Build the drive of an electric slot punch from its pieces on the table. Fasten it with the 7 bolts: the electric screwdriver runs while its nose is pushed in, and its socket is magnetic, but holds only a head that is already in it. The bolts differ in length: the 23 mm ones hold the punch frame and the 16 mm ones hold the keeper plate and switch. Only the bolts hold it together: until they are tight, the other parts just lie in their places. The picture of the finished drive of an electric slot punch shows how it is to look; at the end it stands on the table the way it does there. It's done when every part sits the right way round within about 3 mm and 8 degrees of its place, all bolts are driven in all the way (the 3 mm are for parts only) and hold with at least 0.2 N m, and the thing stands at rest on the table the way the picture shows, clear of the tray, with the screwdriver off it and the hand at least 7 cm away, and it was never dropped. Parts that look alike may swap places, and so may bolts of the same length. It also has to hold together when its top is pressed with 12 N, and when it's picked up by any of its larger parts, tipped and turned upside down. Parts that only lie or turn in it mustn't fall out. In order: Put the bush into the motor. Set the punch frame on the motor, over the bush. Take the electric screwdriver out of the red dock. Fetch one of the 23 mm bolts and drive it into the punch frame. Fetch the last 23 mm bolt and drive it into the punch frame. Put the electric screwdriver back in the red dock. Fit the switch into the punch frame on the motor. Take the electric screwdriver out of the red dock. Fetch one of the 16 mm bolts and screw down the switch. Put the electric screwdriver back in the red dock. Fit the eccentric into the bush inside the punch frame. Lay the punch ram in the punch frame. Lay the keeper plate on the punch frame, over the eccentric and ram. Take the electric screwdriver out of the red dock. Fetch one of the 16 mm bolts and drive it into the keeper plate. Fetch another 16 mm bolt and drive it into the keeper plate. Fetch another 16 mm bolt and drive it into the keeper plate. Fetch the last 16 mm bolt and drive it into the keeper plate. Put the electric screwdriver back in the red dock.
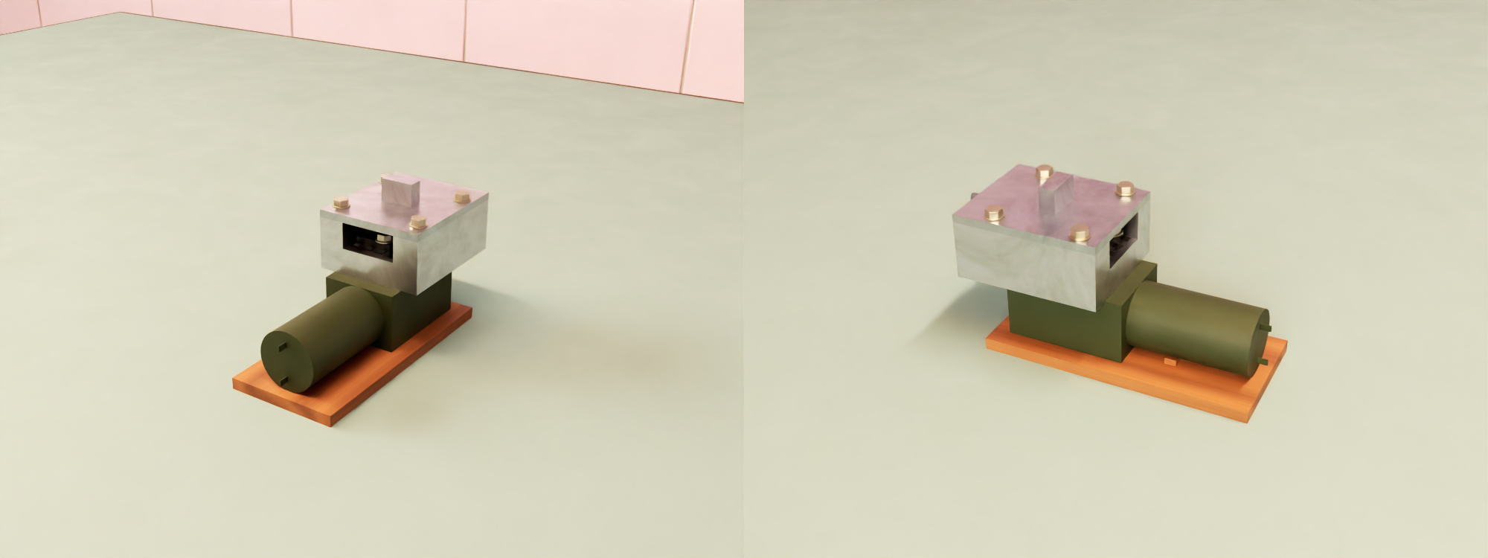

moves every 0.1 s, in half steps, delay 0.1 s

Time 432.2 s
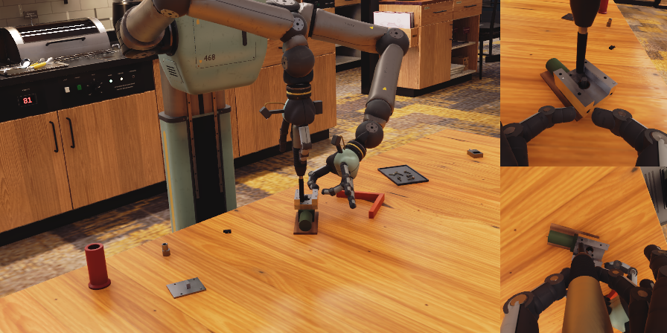C520 R521625622499600503477497597019t500481643i523577645m500517645r477578645e452524618 L532655634433546442435500576016t500518629i523398629m500484630r477399631e601577737

R494520501
hold
hold
hold
hold
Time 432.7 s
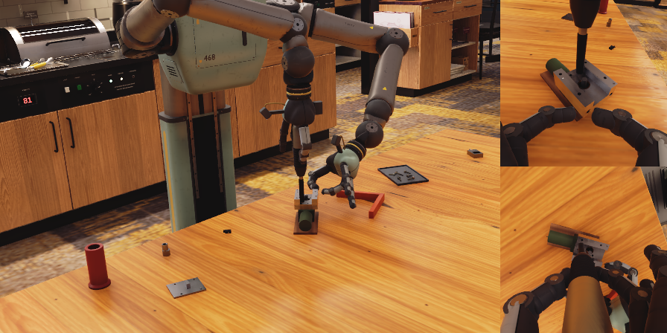C520 R521625622499600503477497597019t500481643i523577645m500517645r477578645e452524618 L532655634433546442435500576016t500518629i523398629m500484630r477399631e601577737

hold
hold
hold
Re492594466
hold
